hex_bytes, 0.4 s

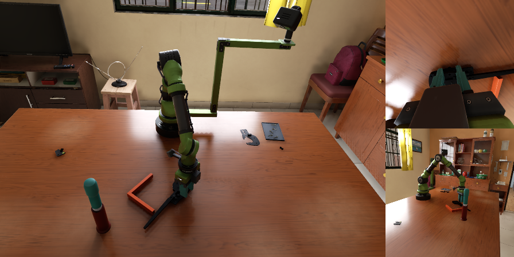R 14 758 602, 1 100 0, -54 0 -84, 31. Camera 797, 3 61 79, 100 -5 0

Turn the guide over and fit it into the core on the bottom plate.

8117F88148087E5800FF5
